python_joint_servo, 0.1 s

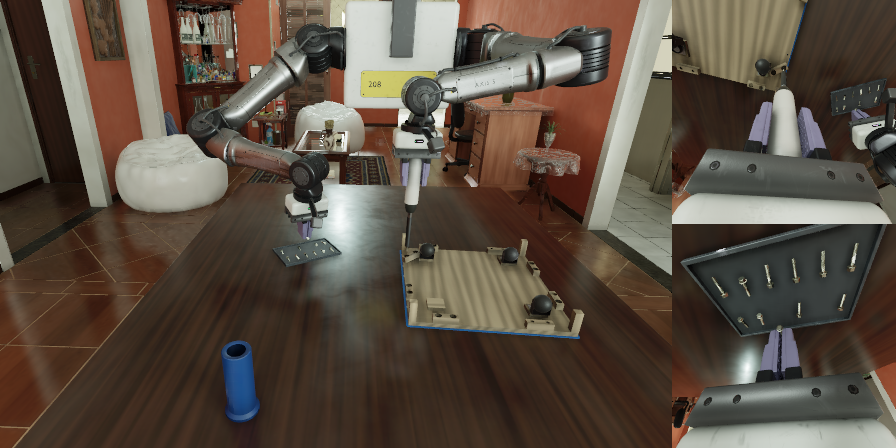R joints 35 50 -68 117 -123 95 34, 338 -249 42, -20 -10 -97, 46 -89 0, 2. L joints 89 17 -103 107 85 -78 -90, 436 0 213, 0 -1 -100, 0 -100 1, 30. Torso joints 375. Base. Camera 1295 -159 466, -92 -1 -39, -1 100 1
right.servo_j([0.606, 0.873, -1.192, 2.036, -2.141, 1.660, 0.599])
right.gripper.move(0.002)
left.servo_j([1.553, 0.305, -1.799, 1.868, 1.484, -1.353, -1.568])
left.gripper.move(0.030)
torso.move(0.375)
base.move(0.000, 0.000, 0.000)

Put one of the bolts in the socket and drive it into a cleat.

right.servo_j([0.606, 0.873, -1.192, 2.035, -2.141, 1.660, 0.598])
right.gripper.move(0.000)
left.servo_j([1.554, 0.305, -1.798, 1.868, 1.485, -1.354, -1.569])
left.gripper.move(0.001)
